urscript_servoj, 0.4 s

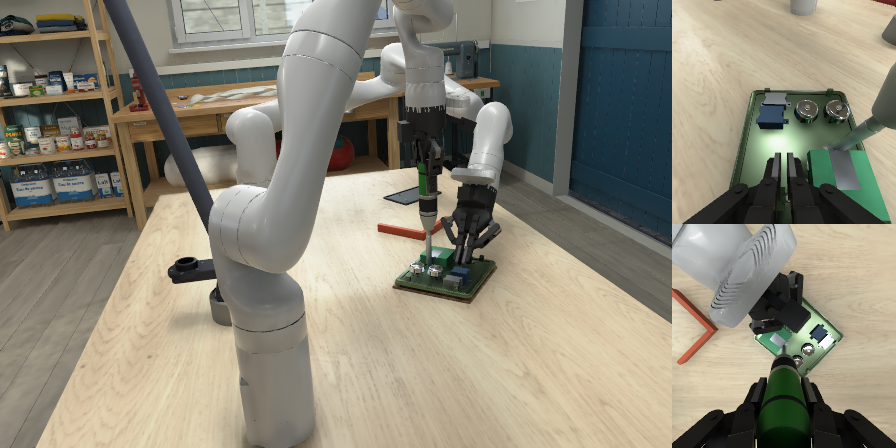R joints 40 34 -17 81 11 66 -59, 394 65 960, 1 0 -100, 0 -100 0, 37. L joints -18 78 -65 83 25 60 93, 462 47 801, -44 -53 -73, -77 64 0, 6. Camera 71 -945 1265, 12 93 -34, 99 -16 -7
servoj([0.6938, 0.5986, -0.3041, 1.4150, 0.1997, 1.1511, -1.0280]) # right
rq_move(145) # right
servoj([-0.3056, 1.3537, -1.1298, 1.4456, 0.4426, 1.0554, 1.6218]) # left
rq_move(237) # left

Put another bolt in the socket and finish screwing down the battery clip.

servoj([0.6852, 0.5943, -0.3058, 1.4195, 0.1964, 1.1459, -1.0208]) # right
rq_move(170) # right
servoj([-0.3048, 1.3572, -1.1249, 1.4491, 0.4470, 1.0500, 1.6214]) # left
rq_move(231) # left
